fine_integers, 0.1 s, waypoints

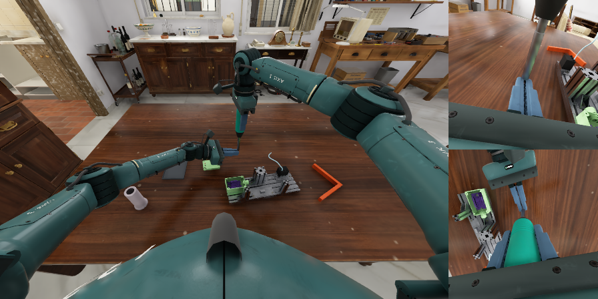R 579 -63 226, 0 1 -100, 98 21 0, 36. L 576 -51 74, 25 -93 -27, -97 -26 0, 2. Base. Head 0 45. Camera 111 0 558, 71 0 -71, 0 -100 0
57888,-6284,22650,-19654,-24451,-78,3600,57596,-5092,7392,16244,-12484,12260,182,0,0,0,-7,7867

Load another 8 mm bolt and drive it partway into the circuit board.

57812,-6273,22694,-19631,-24414,-11,36,57648,-5069,7468,16177,-12561,12210,0,-1,-31,0,30,7840
